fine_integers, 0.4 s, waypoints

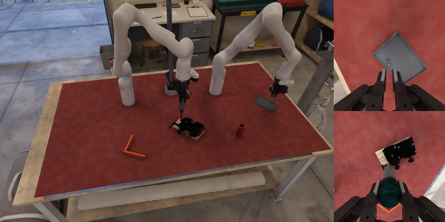R 372 -13 266, 1 1 -100, 94 34 2, 33. L 266 674 94, 0 0 -100, -17 -99 0, 12. Camera 1264 -256 1093, -69 12 -71, 17 98 0
37176,-1311,26587,18032,25708,296,3299,26603,67388,9406,-31294,2688,-60,1200

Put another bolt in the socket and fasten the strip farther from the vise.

37256,-1432,26490,18033,25707,302,30,26595,67373,9411,-31296,2693,-59,1200
